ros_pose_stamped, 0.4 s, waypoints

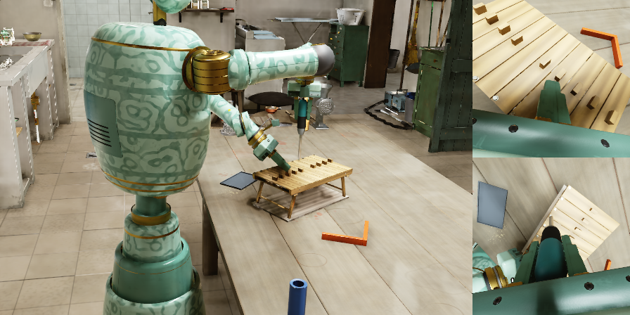R 543 -144 1040, 0 0 -100, 71 -71 0, 31. L 422 -190 890, 39 -66 -64, -87 -50 0, 0. Base. Camera -816 -1275 1507, 64 69 -34, 74 -67 2
right_pose: {position: {x: 0.5426, y: -0.1439, z: 1.0396}, orientation: {x: -0.924, y: -0.383, z: -0.003, w: 0.000}}
right_gripper: {position: 0.0309}
left_pose: {position: {x: 0.4221, y: -0.1903, z: 0.8899}, orientation: {x: 0.783, y: -0.454, z: 0.369, w: 0.211}}
left_gripper: {position: 0.0000}
base: {forward: 0.0000, left: 0.0000, turn_left: 0.000}

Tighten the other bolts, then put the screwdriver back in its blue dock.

right_pose: {position: {x: 0.5426, y: -0.1418, z: 1.0422}, orientation: {x: -0.924, y: -0.383, z: -0.003, w: 0.000}}
right_gripper: {position: 0.0000}
left_pose: {position: {x: 0.4219, y: -0.1904, z: 0.8884}, orientation: {x: 0.785, y: -0.454, z: 0.366, w: 0.210}}
left_gripper: {position: 0.0019}
